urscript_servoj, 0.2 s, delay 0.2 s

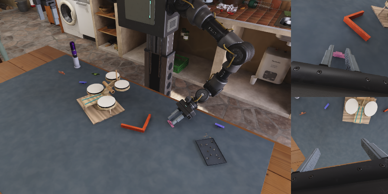R joints 131 19 -120 81 -83 40 144, 566 -225 503, 0 0 -100, 0 100 0, 110. L joints 36 69 -120 98 47 -1 -120, 378 404 29, 74 -42 -52, -50 -87 0, 30. Torso joints 816. Camera 1115 749 823, -64 -46 -62, -58 81 0
servoj([2.2903, 0.3307, -2.0946, 1.4123, -1.4528, 0.7018, 2.5113]) # right
rq_move(0) # right
servoj([0.6233, 1.1976, -2.1014, 1.7149, 0.8268, -0.0183, -2.0903]) # left
rq_move(185) # left
set_torso([0.816])

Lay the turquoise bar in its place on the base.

servoj([0.9570, 1.3012, -2.1325, 1.9475, 0.2097, -0.3189, -1.9744]) # left
rq_move(174) # left
